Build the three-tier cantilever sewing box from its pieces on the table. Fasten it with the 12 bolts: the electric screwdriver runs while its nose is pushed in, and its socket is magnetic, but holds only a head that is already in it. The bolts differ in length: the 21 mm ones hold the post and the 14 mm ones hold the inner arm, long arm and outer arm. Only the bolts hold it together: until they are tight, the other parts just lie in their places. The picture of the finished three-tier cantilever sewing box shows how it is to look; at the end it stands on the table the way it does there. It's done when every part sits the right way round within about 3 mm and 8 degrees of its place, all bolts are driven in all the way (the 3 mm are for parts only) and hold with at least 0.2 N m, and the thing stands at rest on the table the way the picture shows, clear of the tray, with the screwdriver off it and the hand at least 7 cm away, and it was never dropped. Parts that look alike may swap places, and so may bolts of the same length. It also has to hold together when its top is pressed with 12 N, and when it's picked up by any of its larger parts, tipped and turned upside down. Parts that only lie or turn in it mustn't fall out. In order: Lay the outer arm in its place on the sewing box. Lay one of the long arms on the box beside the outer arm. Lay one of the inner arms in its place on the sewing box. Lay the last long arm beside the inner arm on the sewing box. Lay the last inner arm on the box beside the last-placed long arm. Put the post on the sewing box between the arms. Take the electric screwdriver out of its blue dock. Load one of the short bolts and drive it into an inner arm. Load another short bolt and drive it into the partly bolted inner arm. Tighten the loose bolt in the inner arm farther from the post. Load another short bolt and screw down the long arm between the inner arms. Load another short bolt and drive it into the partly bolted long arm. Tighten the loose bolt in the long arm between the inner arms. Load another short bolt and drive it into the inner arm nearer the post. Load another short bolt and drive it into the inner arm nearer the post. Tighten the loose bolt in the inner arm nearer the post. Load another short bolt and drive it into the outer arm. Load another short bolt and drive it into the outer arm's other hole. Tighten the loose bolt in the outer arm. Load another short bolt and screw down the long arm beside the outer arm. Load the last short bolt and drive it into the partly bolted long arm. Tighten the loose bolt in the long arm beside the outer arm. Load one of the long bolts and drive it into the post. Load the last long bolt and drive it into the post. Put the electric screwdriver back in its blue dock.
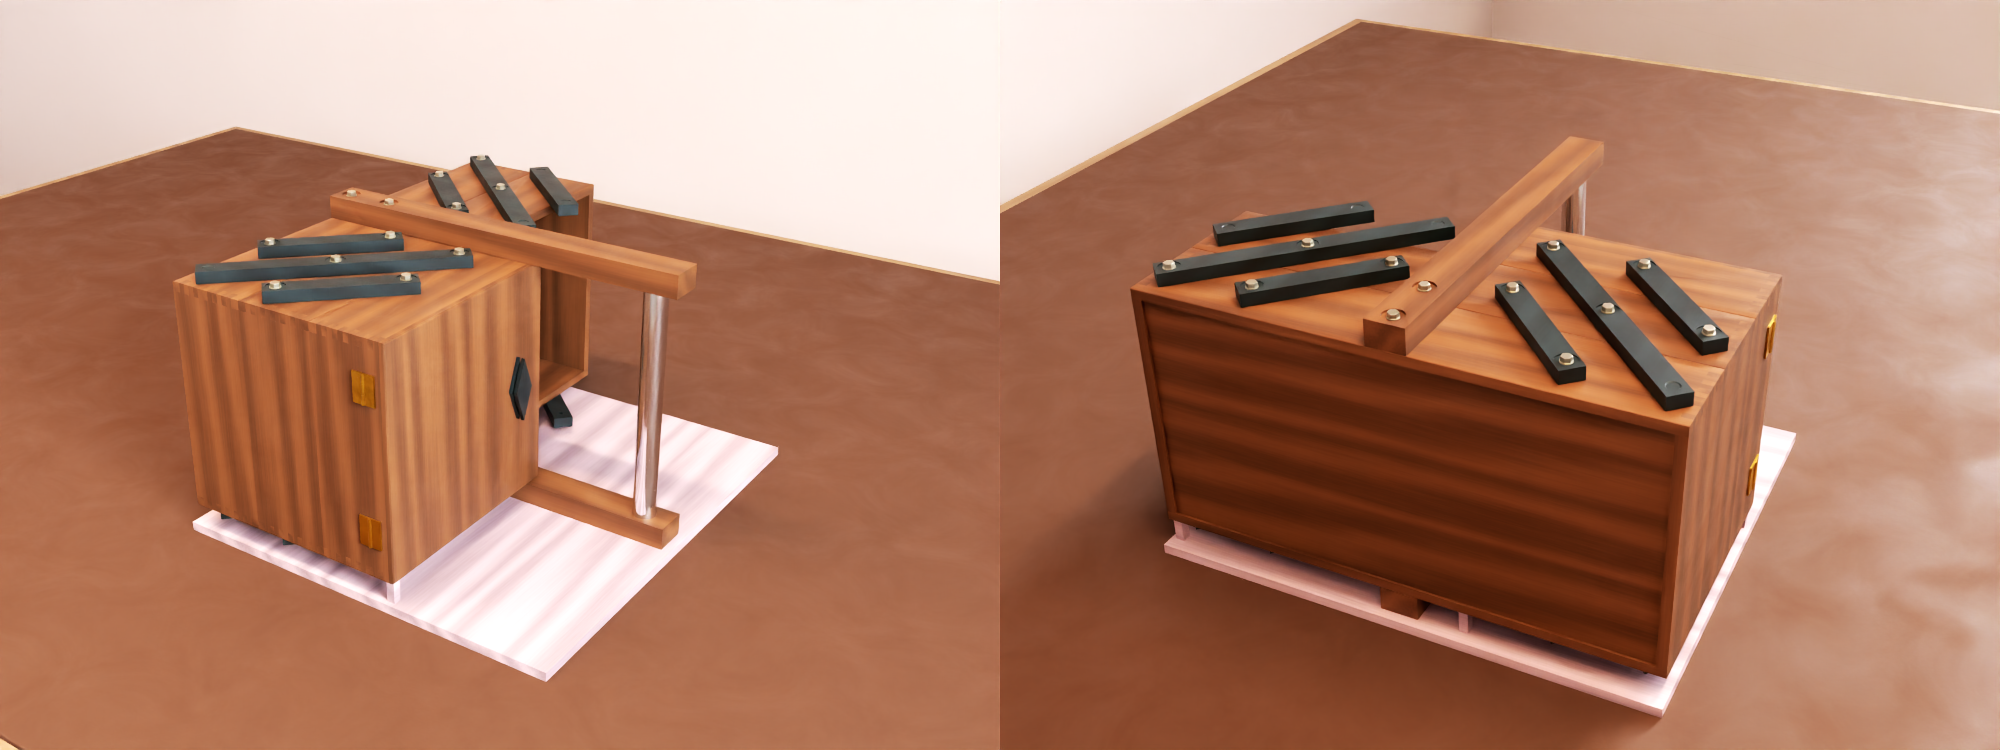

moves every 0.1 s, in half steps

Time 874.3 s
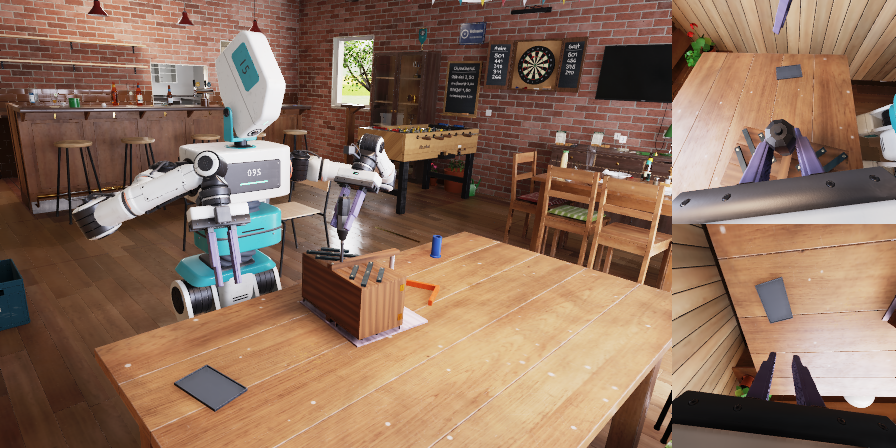C517 R444609480523589460587499548030e361581504 L499599559465582455418497558034e543581654

hold
hold
hold
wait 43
L500508500
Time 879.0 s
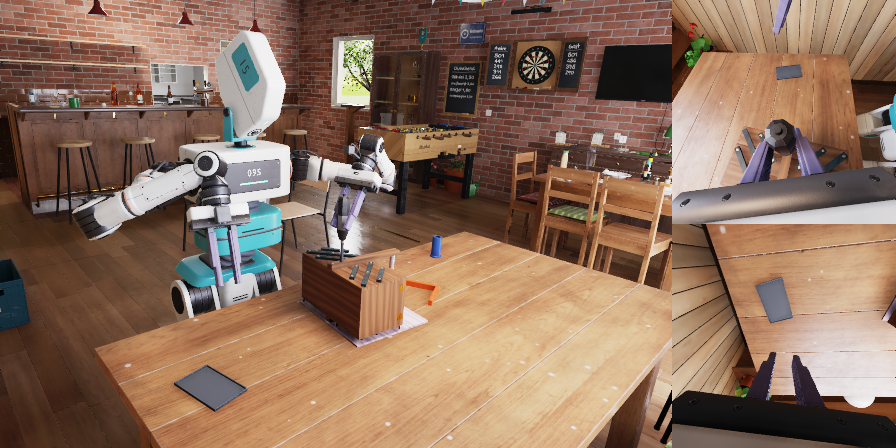C517 R444609480523589460587499548030e361581504 L499599559465582455418497558034e543581654

L500504500
L500498500
L500490500
L502478500
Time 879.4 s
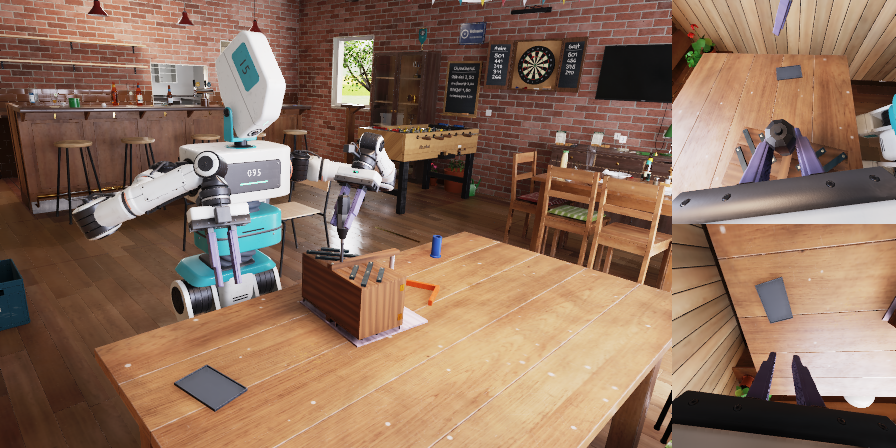C517 R445610480523589461587499548030e361581504 L499598559465582455418497558034e543581654

L502460502
L506448510500504498500
L511452520500510494500
L525464535500516490500
